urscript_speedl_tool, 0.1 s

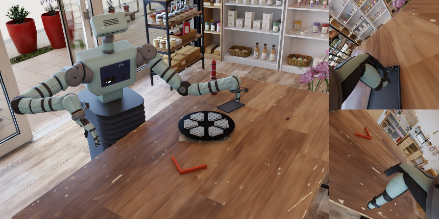R -400 859 1314, 1 100 0, 70 -1 -71, 81, tips 13 -11 103, 18 87 105, 3 89 105. L 385 984 1833, 7 100 -4, -31 -1 -95, 0, tips 15 -34 90, 16 -46 91, 6 -36 57. Base. Camera 1007, -3 48 88, 100 7 0

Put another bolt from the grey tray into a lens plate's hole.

speedl(in_tool([0.000, 0.000, 0.000, 0.00, 0.00, 0.00]), a=5) # right
rq_move(0) # right
set_thumb([0.000, 0.000, 0.000]) # right
set_index([0.000, 0.000, 0.000]) # right
set_middle([0.000, 0.000, 0.000]) # right
speedl(in_tool([0.000, -0.002, -0.013, -0.05, -0.24, 0.32]), a=5) # left
rq_move(253) # left
set_thumb([0.000, 0.000, 0.000]) # left
set_index([0.000, 0.000, 0.000]) # left
set_middle([0.000, 0.000, 0.000]) # left
set_base([0.000, 0.000, 0.00])
